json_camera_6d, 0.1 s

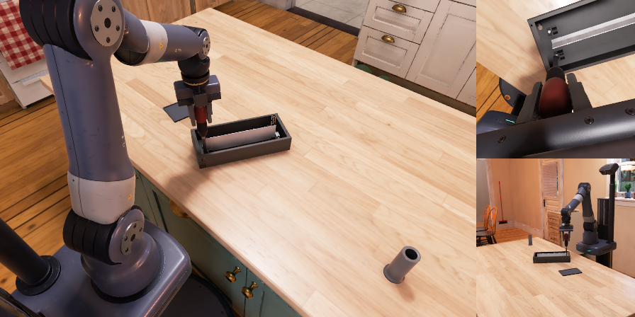R -102 -109 881, 1 68 73, 96 -21 18, 34. Base. Camera 748, 0 -68 -74
{"arm": {"position": [-0.102, -0.109, 0.881], "rotation": [-0.278, -0.700, 0.657, 0.960, -0.211, 0.181], "gripper": 0.034}, "base": [0.000, 0.000, 0.000]}

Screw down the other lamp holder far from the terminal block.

{"arm": {"position": [-0.102, -0.108, 0.882], "rotation": [-0.277, -0.701, 0.657, 0.961, -0.211, 0.180], "gripper": 0.000}, "base": [0.000, 0.000, 0.000]}
